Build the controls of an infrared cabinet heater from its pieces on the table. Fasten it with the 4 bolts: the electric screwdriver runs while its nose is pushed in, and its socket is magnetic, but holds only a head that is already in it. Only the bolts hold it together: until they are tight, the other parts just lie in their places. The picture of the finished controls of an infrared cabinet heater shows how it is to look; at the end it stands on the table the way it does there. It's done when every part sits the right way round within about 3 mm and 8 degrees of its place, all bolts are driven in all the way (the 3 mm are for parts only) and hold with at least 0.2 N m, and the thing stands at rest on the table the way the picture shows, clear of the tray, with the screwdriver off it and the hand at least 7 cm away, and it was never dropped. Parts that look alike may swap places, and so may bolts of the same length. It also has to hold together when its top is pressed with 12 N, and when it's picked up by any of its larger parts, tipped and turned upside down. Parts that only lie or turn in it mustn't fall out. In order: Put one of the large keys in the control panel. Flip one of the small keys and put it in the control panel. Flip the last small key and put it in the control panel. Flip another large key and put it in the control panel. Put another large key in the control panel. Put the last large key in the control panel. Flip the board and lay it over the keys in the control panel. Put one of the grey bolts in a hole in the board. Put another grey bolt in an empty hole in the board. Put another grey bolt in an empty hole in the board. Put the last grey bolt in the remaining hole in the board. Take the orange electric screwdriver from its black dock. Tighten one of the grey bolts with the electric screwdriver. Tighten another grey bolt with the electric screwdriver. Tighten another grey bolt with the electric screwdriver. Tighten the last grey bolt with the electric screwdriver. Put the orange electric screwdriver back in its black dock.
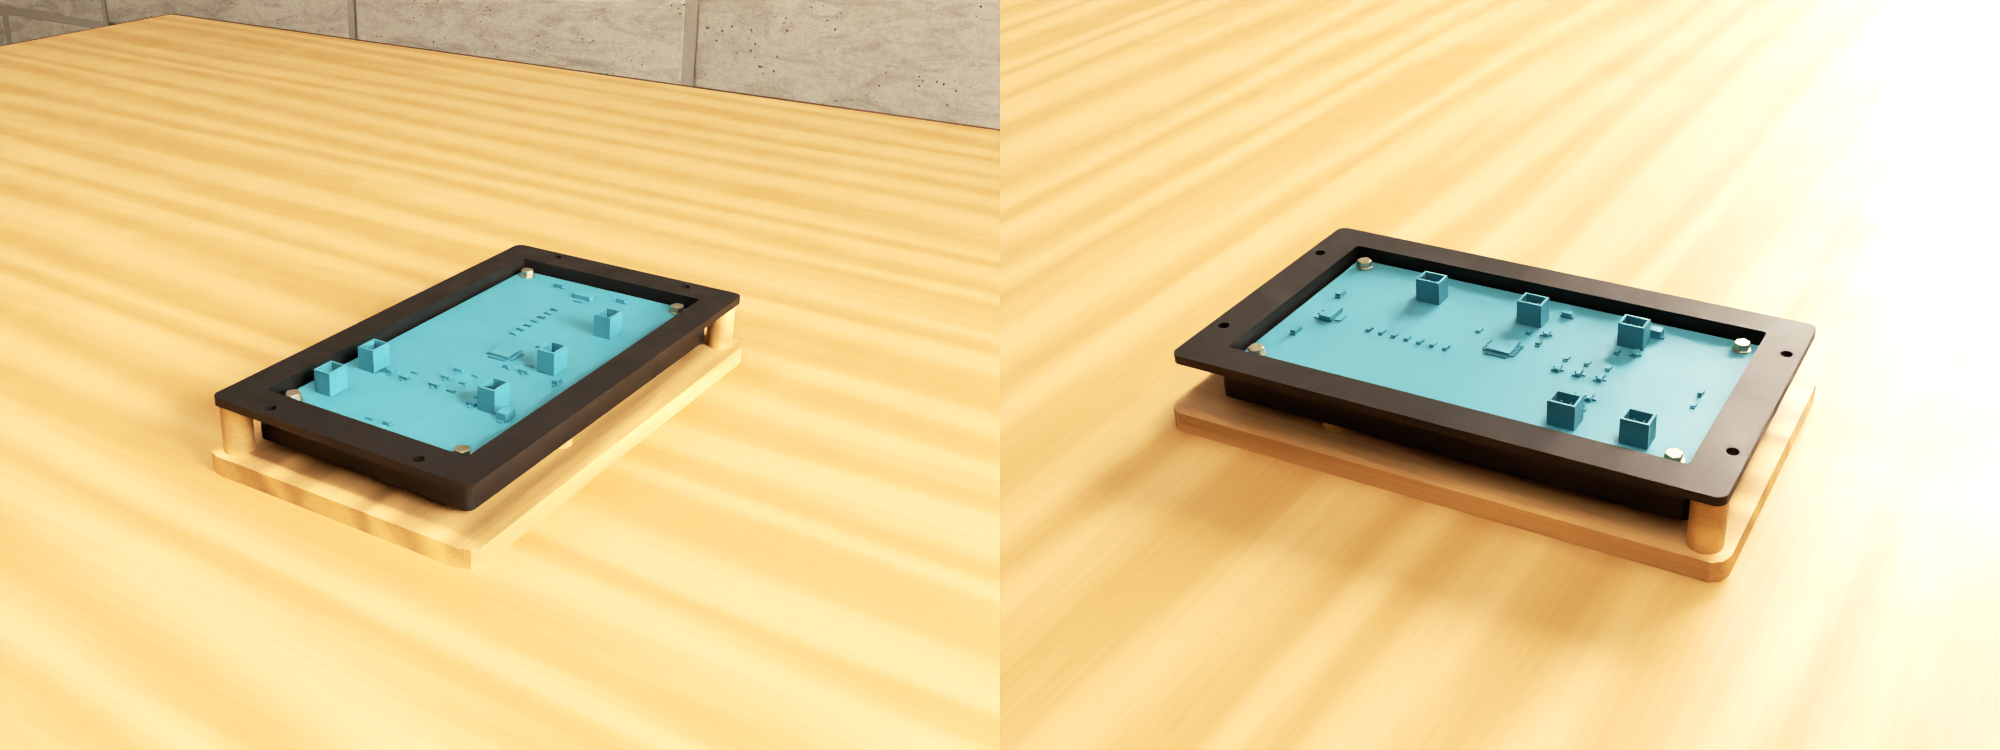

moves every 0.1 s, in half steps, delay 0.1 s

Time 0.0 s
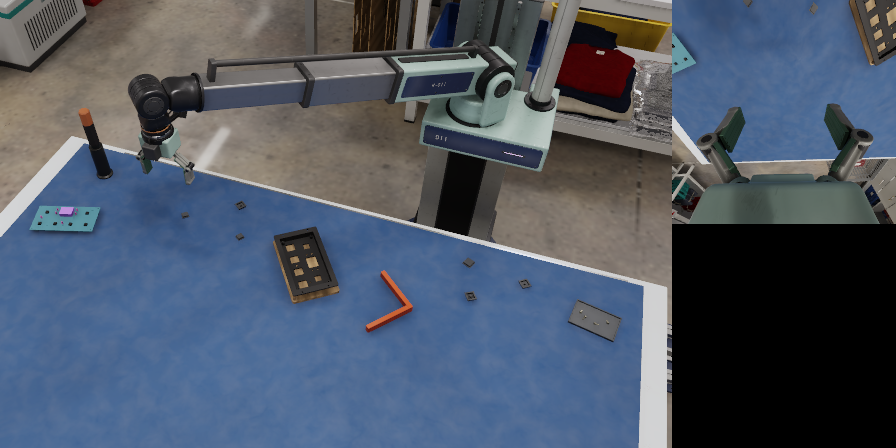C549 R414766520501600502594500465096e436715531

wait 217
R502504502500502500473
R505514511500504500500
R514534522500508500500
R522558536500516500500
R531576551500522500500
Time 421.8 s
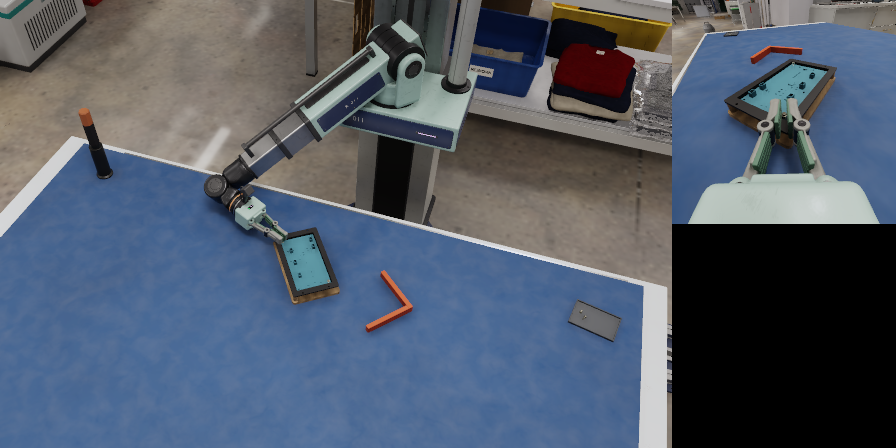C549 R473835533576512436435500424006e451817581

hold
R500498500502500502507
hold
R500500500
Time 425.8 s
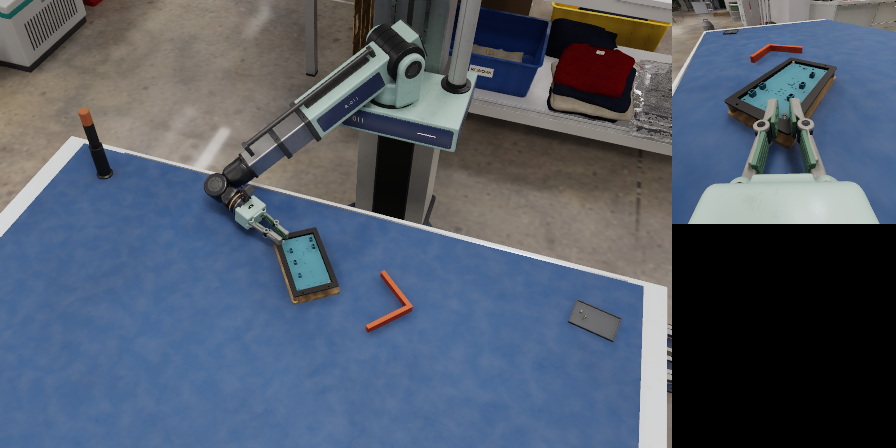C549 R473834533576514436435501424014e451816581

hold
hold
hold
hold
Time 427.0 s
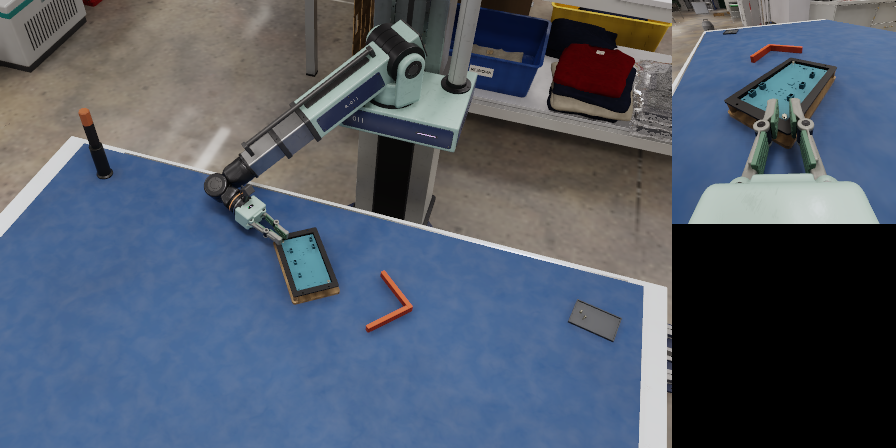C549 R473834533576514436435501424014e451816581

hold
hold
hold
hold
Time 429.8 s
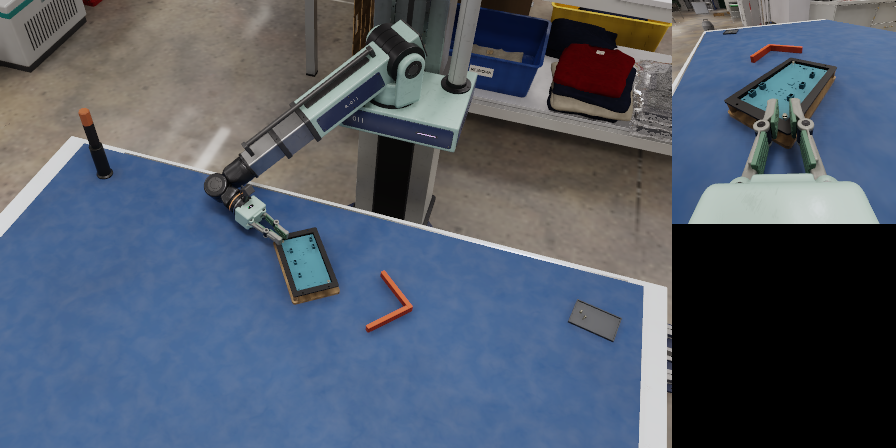C549 R473834533576514436435501424014e451816581

hold
hold
hold
hold
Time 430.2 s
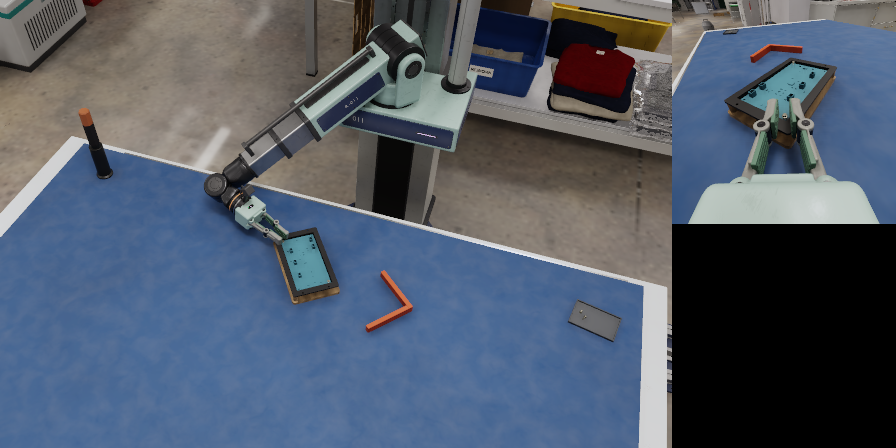C549 R473834533576514436435501424014e451816581

hold
hold
hold
hold
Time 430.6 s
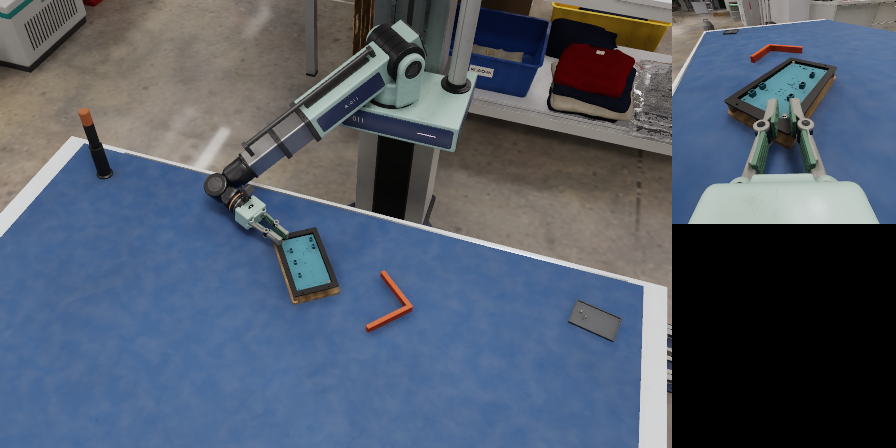C549 R473834533576514436435501424014e451816581

hold
hold
hold
hold
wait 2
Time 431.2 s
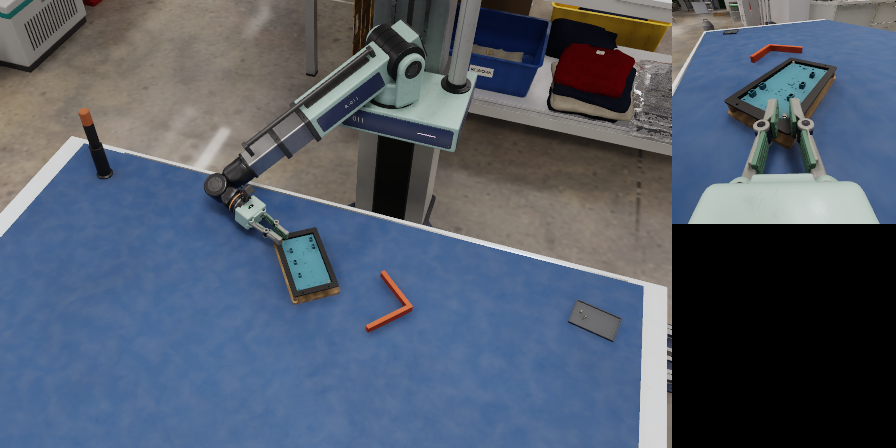C549 R473834533576514436435501424014e451816581

hold
hold
hold
hold
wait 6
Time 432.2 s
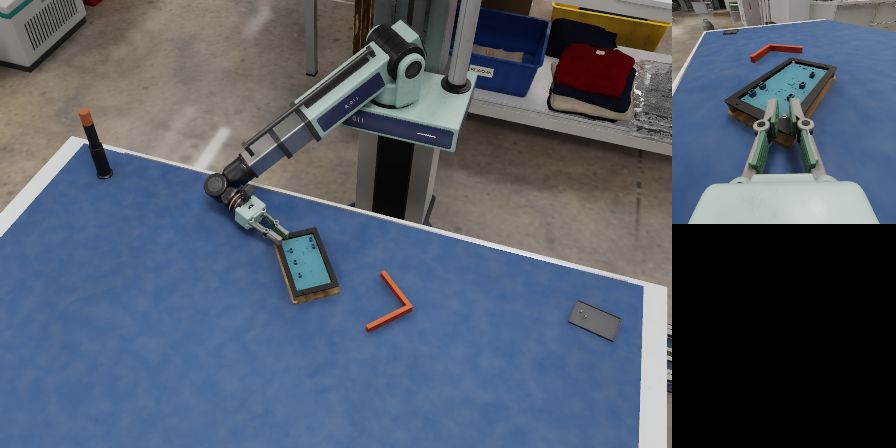C549 R473834533576514436435501424014e451816581

hold
hold
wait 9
R500494500
R500482500
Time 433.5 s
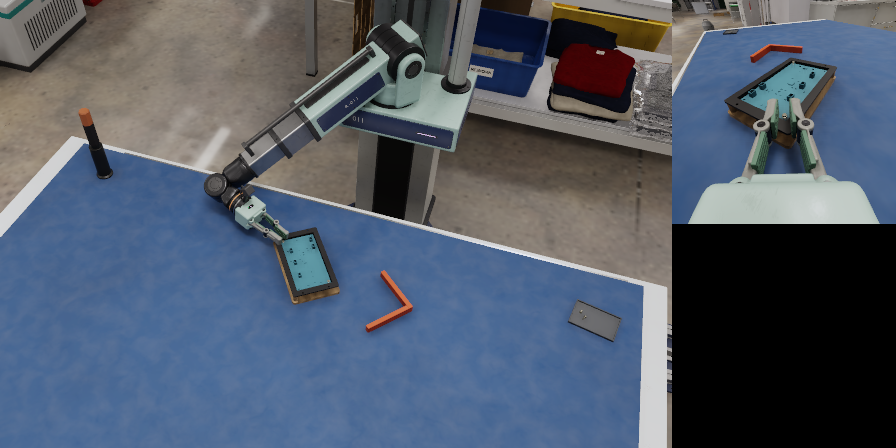C549 R473834533576514436435501424014e451816581

R513468495502498502500
R537462488505492507500
R570470479509484511500
R599484472511476515500
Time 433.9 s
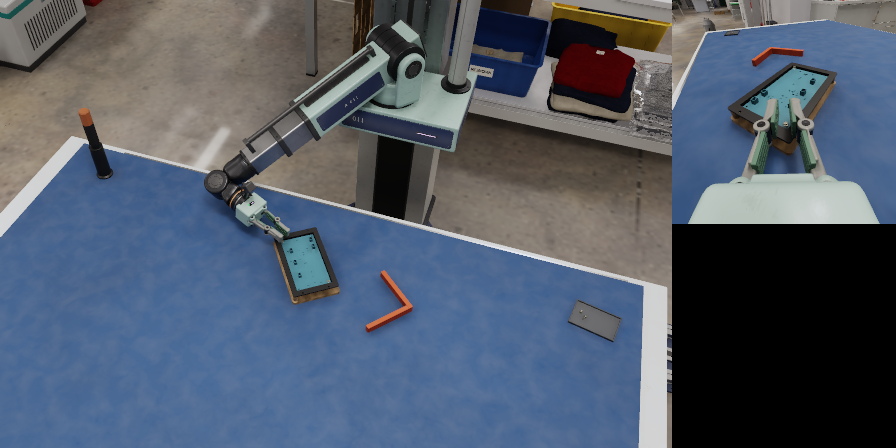C549 R474831532576515437436501423014e453811580

R616498468512472519514
R626506465514470522500
R628508465514470522500
R628504463512470523500
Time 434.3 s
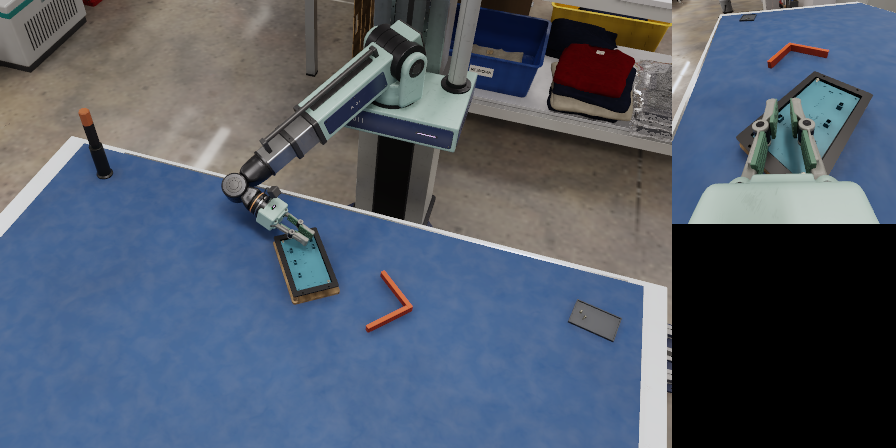C549 R491829527582526449447501415016e466804570

R628502463510470523500
R630502463510470525500
R630502463508470525500
R632500463508470525500
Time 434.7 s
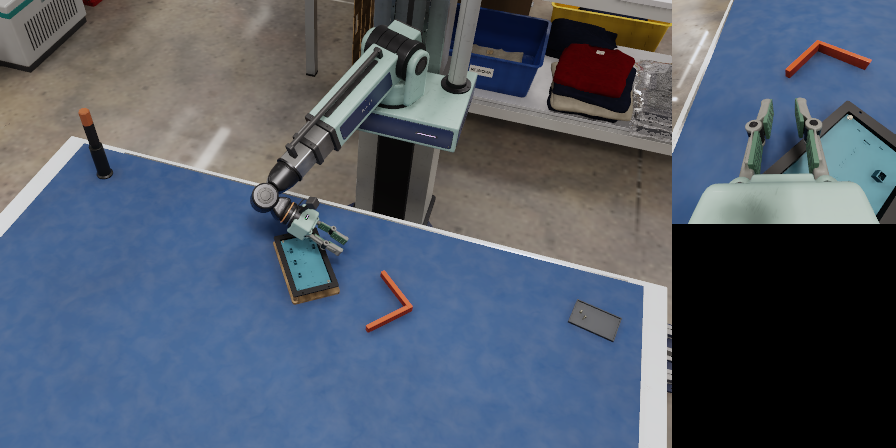C549 R515830520585542468465501406028e483797557

R633500461506472525500
R631502461504472524500
R629504461504470524500
R629504461504470524500
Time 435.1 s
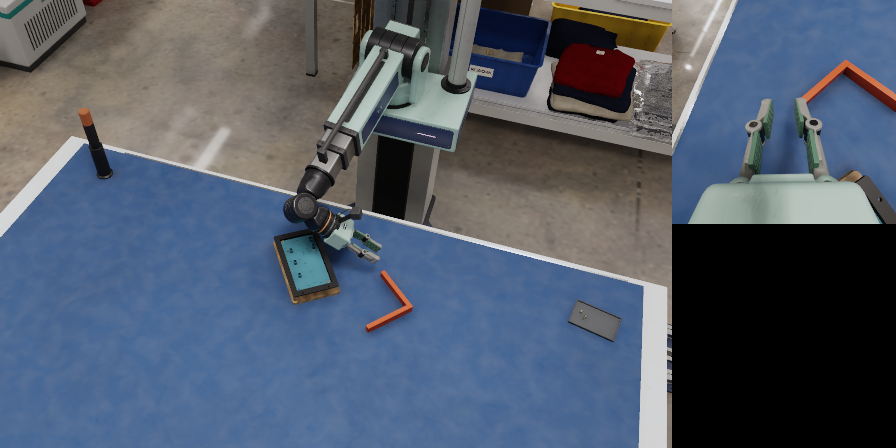C549 R538830514582556485481501402028e503791544

R629502461502470524500
R628502465500470524500
R630500465500470524500
R632502465497470526500
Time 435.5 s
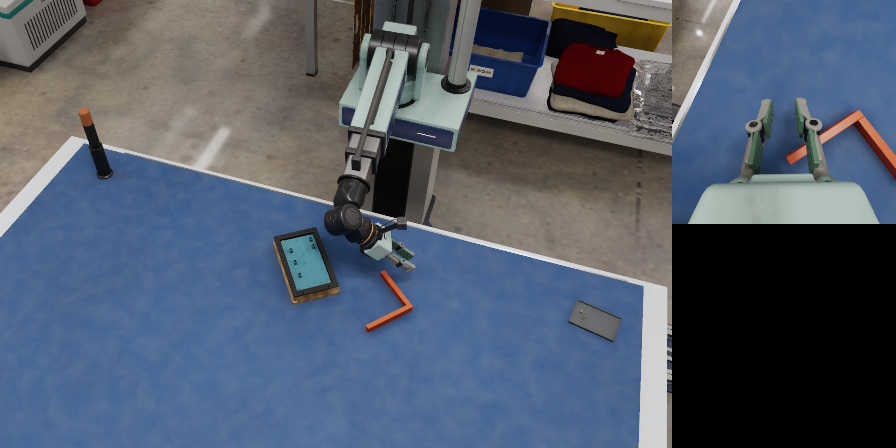C549 R559831507574567500499501400028e524787532

R634504463497470526500
R634508463496470524500
R634508463494470523500
R634504463494470523500
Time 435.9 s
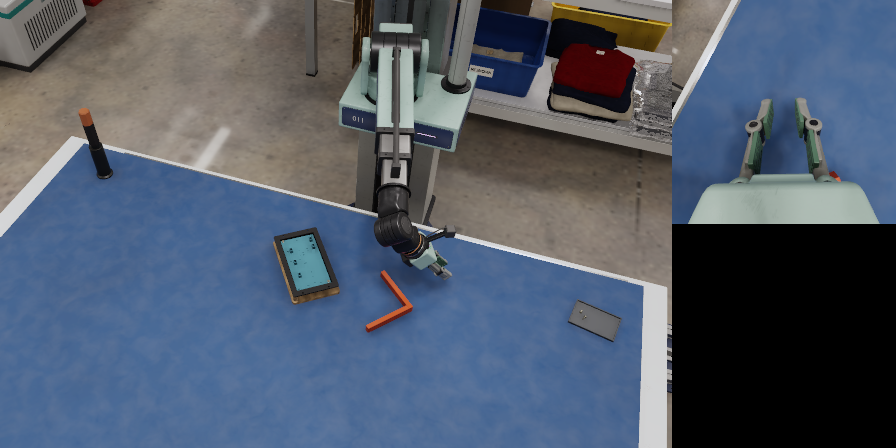C549 R582831501562578511517501401028e548783520

R634500463492470523500
R634500465492472523500
R634502467490470523500
R634504469490470523500
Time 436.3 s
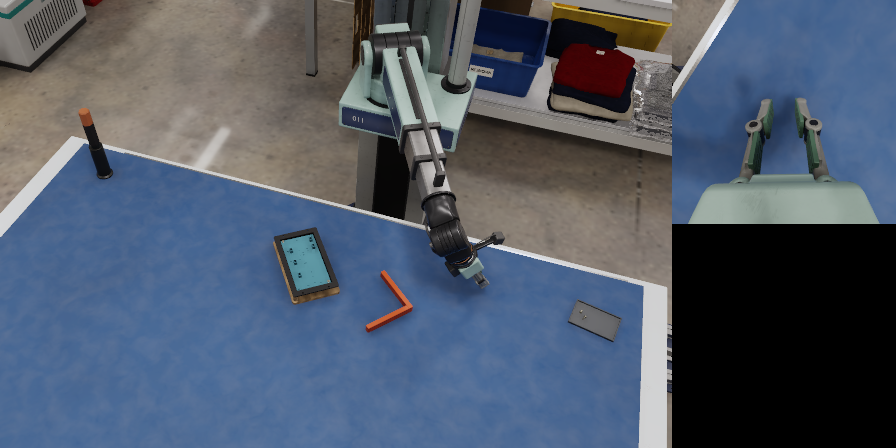C549 R604832495547586518534501406028e574780510

R634506469488470523500
R634506467488470521500
R634506467486470521500
R634504467486470521500
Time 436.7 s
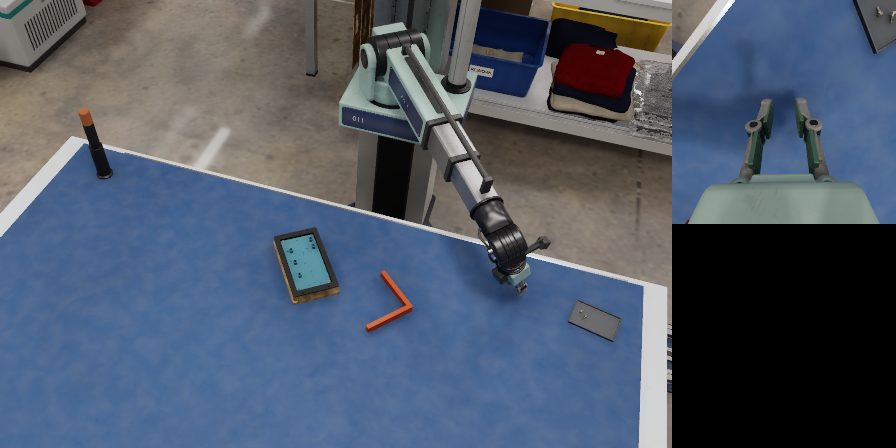C549 R627833490532593519550501413028e601777503

R632504469484470520500
R628502467484470518500
R616504468484474516500
R599502474487478513500
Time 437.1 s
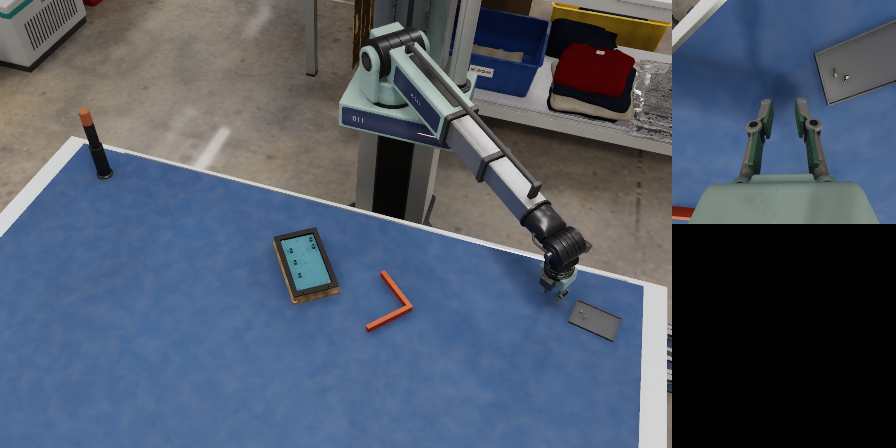C549 R649834484517597515564501423028e628776498

R580502480489482511500
R564502484489484509500
R547502489491488505500
R529502493
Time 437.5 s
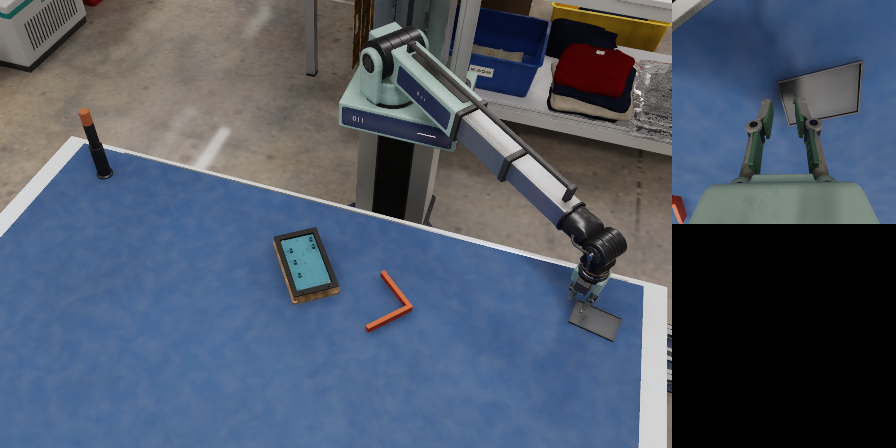C549 R662834480509599510572501431028e646776496

R512500497
hold
hold
hold
hold
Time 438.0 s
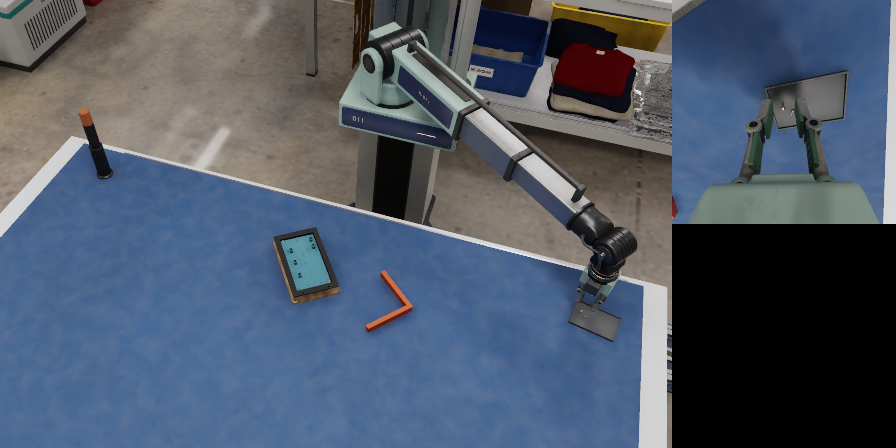C549 R667835479507599508575500434028e650776496

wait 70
R500506502502500502482
R500522504502500504500
R500534504504502504500
R500534502
R500526500
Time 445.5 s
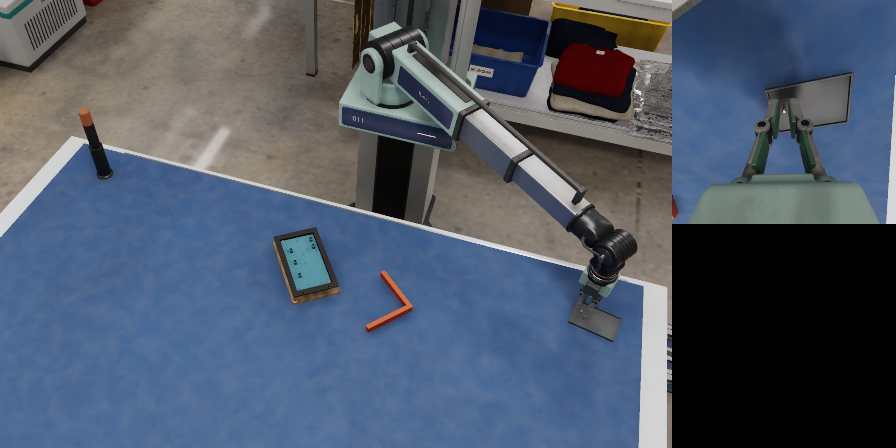C549 R667837479505599509575502433008e650778496

R500516500
hold
R500506500
hold
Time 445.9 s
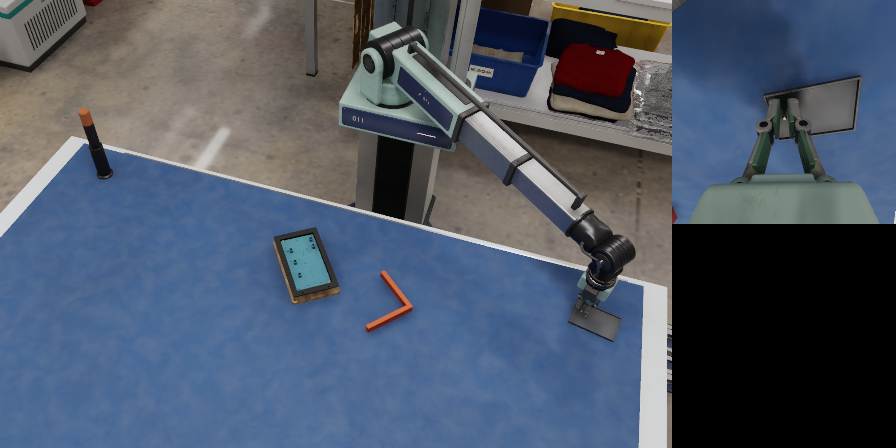C549 R667841480505599509574503433009e651781496

hold
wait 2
R500502500500500500491
hold
hold
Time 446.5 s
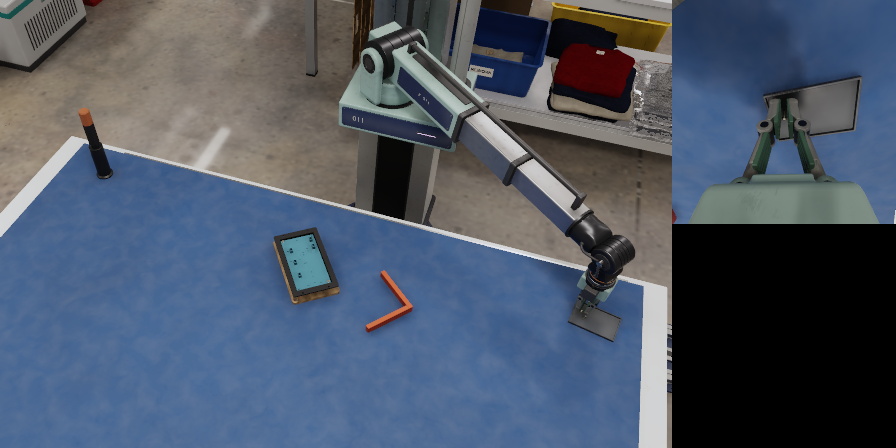C549 R667841479505599509574503433002e651782496

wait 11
R500500500
R502488498
R509480495
R528478481
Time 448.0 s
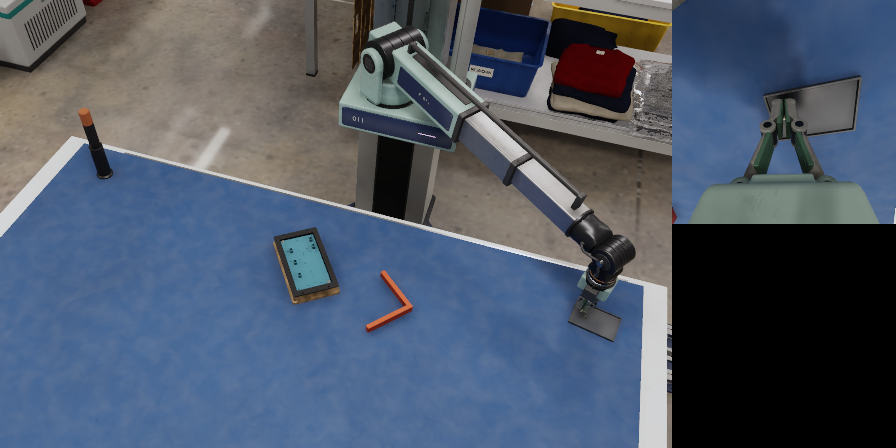C549 R667841479505599509574503433002e651781496

R545488468
R554500461
R550508465
R532514477
